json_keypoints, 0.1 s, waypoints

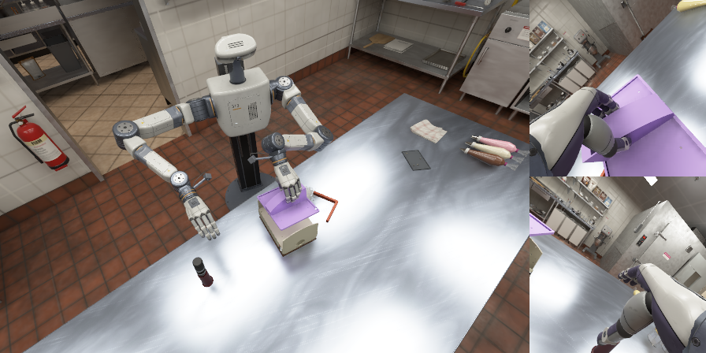R 658 -299 228, 55 15 -82, 79 22 57, 96, tips 15 -12 123, 21 106 124, 4 106 125, -13 107 121, -28 104 102. L 628 15 237, 20 2 -98, -98 -8 -20, 37, tips 16 -18 124, 21 -70 126, 4 -69 126, -13 -70 121, -28 -68 110. Base. Camera 1206 -218 1075, -64 17 -75, 33 94 -7
{"right": {"points": [591.4, -317.5, 326.6, 612.0, -311.6, 195.1, 703.5, -286.3, 261.7], "thumb": [14.9, -11.9, 122.6], "index": [20.8, 106.2, 124.0], "middle": [4.0, 106.4, 125.2], "ring": [-12.6, 107.2, 121.2], "little": [-28.4, 104.1, 102.4]}, "left": {"points": [603.8, 12.6, 354.7, 600.0, 12.9, 231.4, 655.9, 17.4, 242.9], "thumb": [15.7, -17.6, 124.4], "index": [20.7, -70.3, 125.5], "middle": [4.2, -69.4, 125.8], "ring": [-12.8, -70.1, 121.4], "little": [-28.0, -67.5, 109.6]}, "base": [0.0, 0.0, 0.000]}

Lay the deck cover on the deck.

{"right": {"points": [591.4, -317.7, 326.9, 611.9, -311.7, 195.3, 703.5, -286.5, 261.9], "index": [20.7, 106.3, 124.0], "middle": [3.8, 106.3, 125.4], "ring": [-12.3, 106.4, 121.6], "little": [-28.2, 103.5, 102.5]}, "left": {"points": [604.5, 12.0, 340.0, 607.7, 13.0, 218.2, 649.4, 16.7, 226.8], "thumb": [14.9, -36.6, 120.4], "index": [21.2, -61.0, 123.4], "middle": [3.7, -63.2, 123.8], "ring": [-12.4, -69.0, 121.3], "little": [-27.1, -66.9, 109.4]}, "base": [-0.2, 0.3, 0.000]}
